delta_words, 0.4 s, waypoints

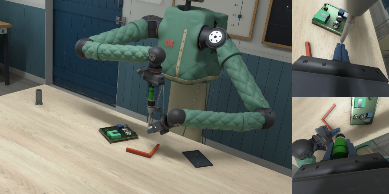R 90 623 1691, 0 100 0, -65 0 76, 36. L 99 814 1682, -53 66 53, 72 3 69, 2. Base. Camera 898, 3 35 94, 100 -9 0

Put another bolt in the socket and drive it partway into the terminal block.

R right 1 down 10 away 1 close 10 L right 0 close 2 B500500500
